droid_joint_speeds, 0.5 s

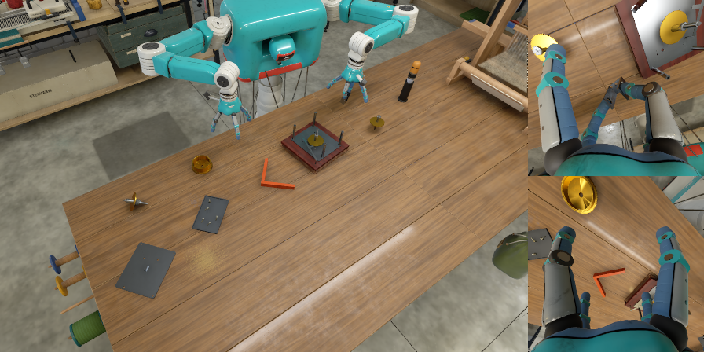R joints 73 82 -60 114 -81 92 139, 418 -350 958, 0 0 -100, 0 100 0, 126, tips 0 -73 123, 72 0 123, 0 72 123, -72 0 123. L joints 87 55 -69 112 -85 85 21, 430 148 948, 6 -10 -99, 58 -81 11, 25, tips 0 18 123, 82 0 119, 0 -20 123, -83 0 118. Torso joints 382. Base. Camera 1327 -617 1845, -56 25 -79, 40 92 0

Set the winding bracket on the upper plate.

[0.02, 0.01, 0.01, 0.00, 0.02, 0.02, 0.00, 0.00, 0.000, 0.000, 0.000, 0.000, 0.000, 0.000, 0.000, 0.000, 0.000, 0.000, 0.000, 0.000, 0.11, -0.34, -0.02, -0.17, -0.06, -0.03, -1.36, 0.92, 0.000, 0.000, 0.000, 0.000, 0.000, 0.000, 0.000, 0.000, 0.000, 0.000, 0.000, 0.000, -0.008, 0.000, 0.000, 0.000]
